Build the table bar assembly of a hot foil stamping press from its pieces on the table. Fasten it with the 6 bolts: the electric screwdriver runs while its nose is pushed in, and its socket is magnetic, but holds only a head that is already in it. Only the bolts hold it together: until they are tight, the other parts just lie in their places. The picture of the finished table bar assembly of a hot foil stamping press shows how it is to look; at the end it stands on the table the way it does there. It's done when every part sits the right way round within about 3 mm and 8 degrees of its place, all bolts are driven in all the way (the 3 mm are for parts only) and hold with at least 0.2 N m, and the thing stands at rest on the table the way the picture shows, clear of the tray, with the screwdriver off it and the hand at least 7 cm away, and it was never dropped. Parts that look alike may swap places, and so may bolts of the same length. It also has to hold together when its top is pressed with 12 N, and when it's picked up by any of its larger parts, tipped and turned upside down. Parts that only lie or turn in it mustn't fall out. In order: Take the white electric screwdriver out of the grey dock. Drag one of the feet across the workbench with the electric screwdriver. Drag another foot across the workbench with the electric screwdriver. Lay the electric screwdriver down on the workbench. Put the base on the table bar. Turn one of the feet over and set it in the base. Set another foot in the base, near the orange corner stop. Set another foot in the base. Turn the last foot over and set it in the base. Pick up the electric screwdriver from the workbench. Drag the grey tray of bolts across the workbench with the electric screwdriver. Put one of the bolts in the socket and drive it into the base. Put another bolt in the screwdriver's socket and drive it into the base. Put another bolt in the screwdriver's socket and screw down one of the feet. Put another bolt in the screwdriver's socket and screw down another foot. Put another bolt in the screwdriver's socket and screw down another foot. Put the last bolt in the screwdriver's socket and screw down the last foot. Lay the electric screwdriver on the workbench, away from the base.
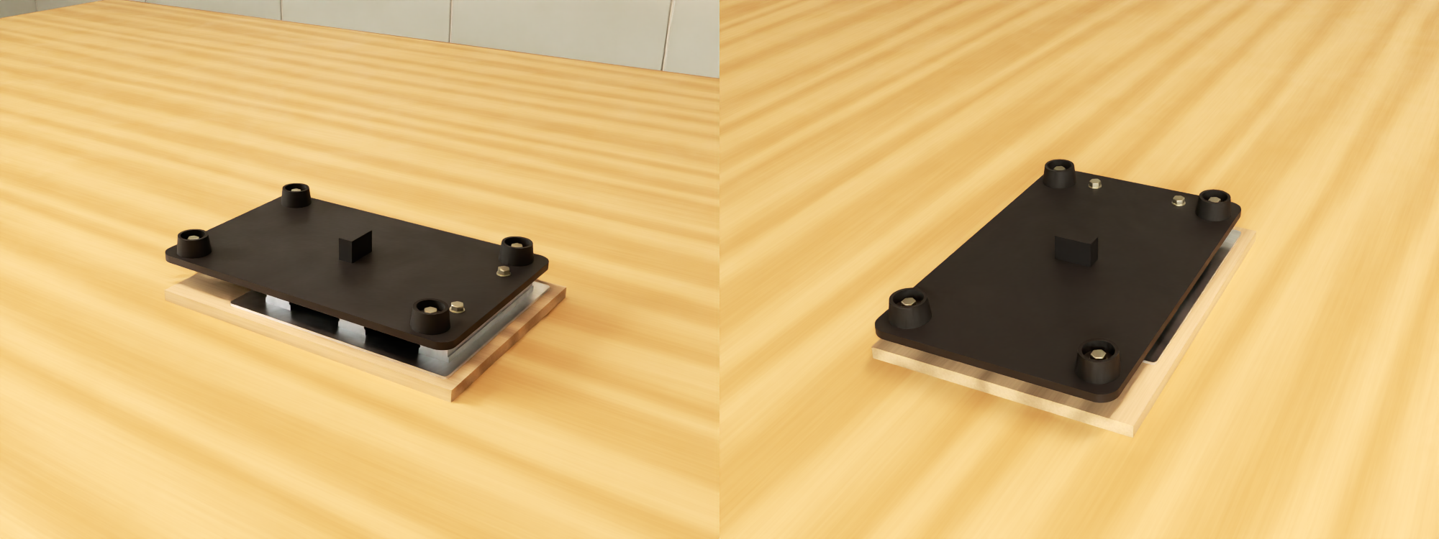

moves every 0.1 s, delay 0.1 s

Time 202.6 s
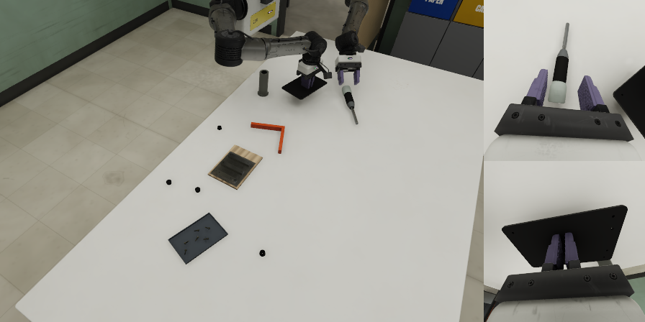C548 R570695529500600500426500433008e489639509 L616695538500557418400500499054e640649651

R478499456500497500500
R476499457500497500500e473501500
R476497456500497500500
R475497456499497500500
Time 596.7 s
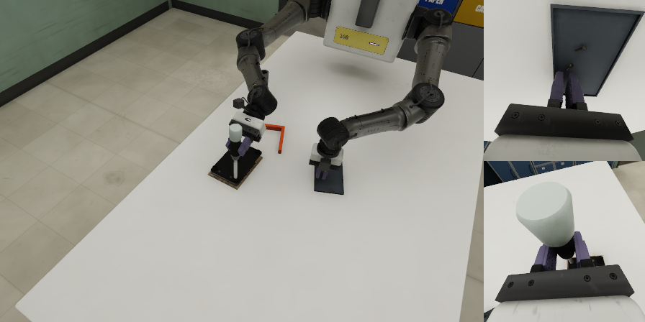C548 R498671419452540422414499552031e513652537 L569707425499600497595500470009e646658458

hold
R501500499e500496499
R502501500 Le501496499
R501501502
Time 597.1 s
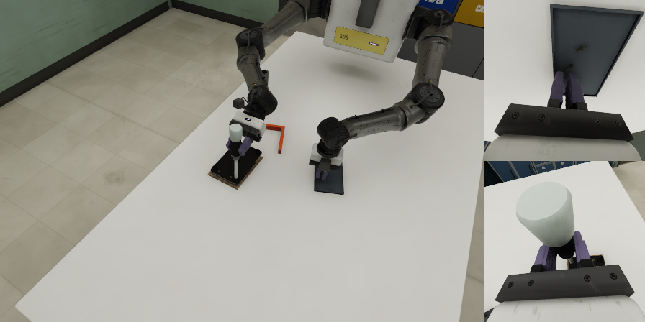C548 R498671419452541422414499552031e513651536 L569707425499600497595500470009e646658457

R500501502
R499501499
hold
R501501501
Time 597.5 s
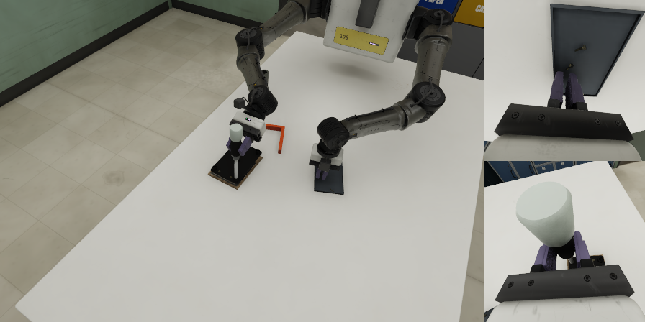C548 R497671419453541422414500552031e513651536 L569707425499600497595500470009e646657457

hold
hold
R500502500
hold
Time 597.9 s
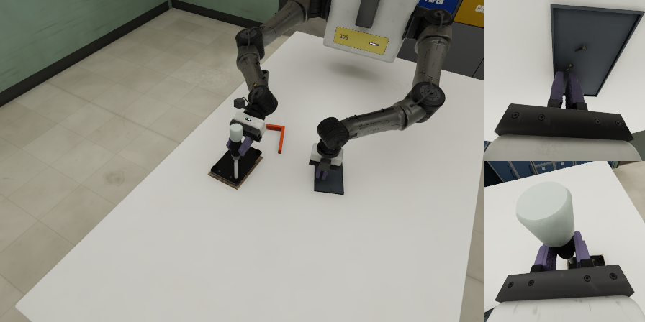C548 R497671419452540422414499552031e512651537 L569707425499600497595500470009e646657457

R500501500
R500501500
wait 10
R500502501
R500503501
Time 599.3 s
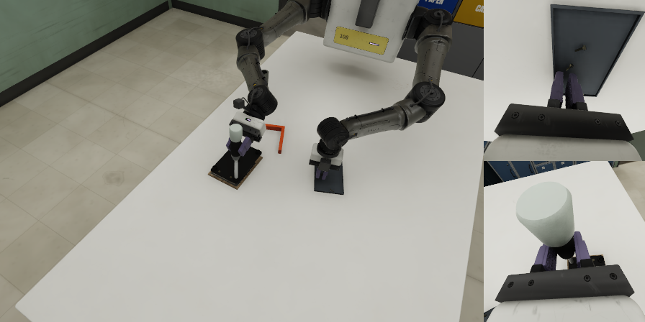C548 R497671419453540422414500552031e512651537 L569707425499600497595500470009e646657457

R501504501
R501505501
R501505502
R501505502
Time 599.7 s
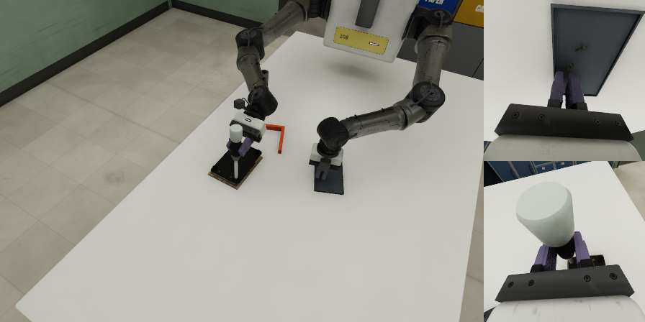C548 R498671419452540422414499552031e512652537 L569707424499600497595500470009e646657457

hold
R501505501
R502506501
hold
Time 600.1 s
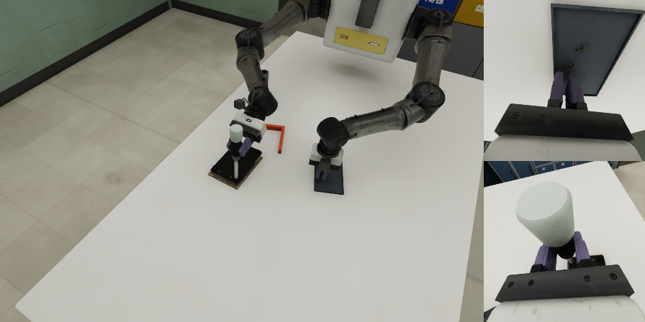C548 R498672419452540422414499552031e512652537 L569707424499600497595500470009e646657457

hold
hold
hold
hold
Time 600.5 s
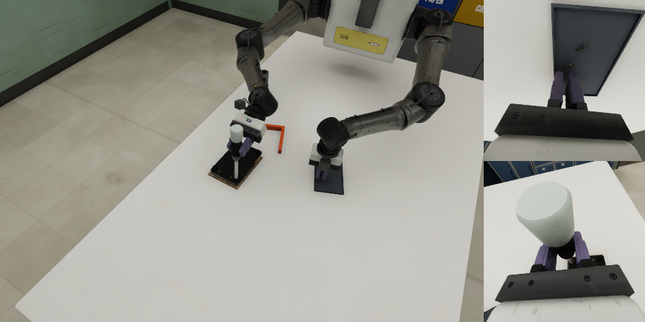C548 R498672419452539422414499552031e512652537 L569707424499600497595500470009e646657457

hold
hold
hold
hold
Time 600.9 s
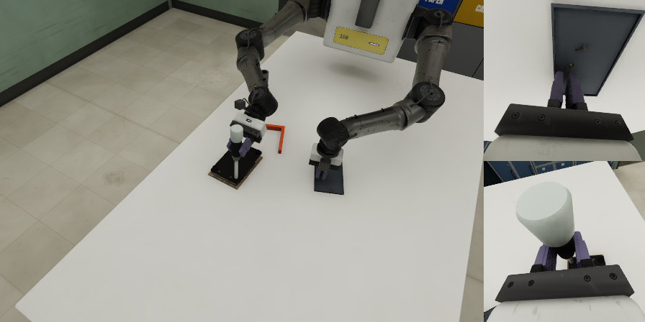C548 R498672419452539422414499552031e512652537 L569707424499600497595500470009e646657457

hold
R501505501
hold
hold
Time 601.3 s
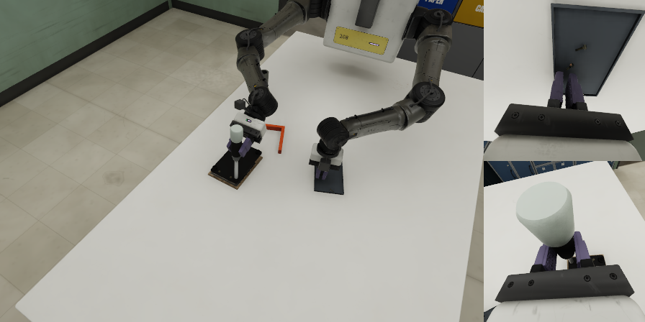C548 R498672419452540422414499552031e512652537 L569707424499600497595500470009e646657457

hold
hold
hold
R501505501
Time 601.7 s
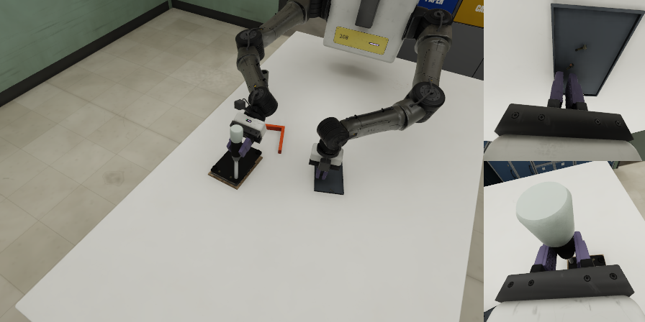C548 R498672419452540422414499552031e512652537 L569707424499600497595500470009e646657457

hold
hold
hold
hold
